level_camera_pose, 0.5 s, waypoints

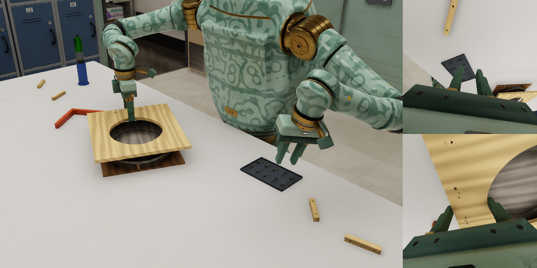R -239 569 1257, 1 100 2, 30 1 -95, 78. L 210 526 883, -20 95 23, -97 -16 -17, 28. Base. Camera 1402, 0 46 89, 100 0 0
R440642564501600502530501405078 L553632471480595523403484483028 B500500500

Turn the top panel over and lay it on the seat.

R441646564501600501530500405066 L567645457497600503400497506028
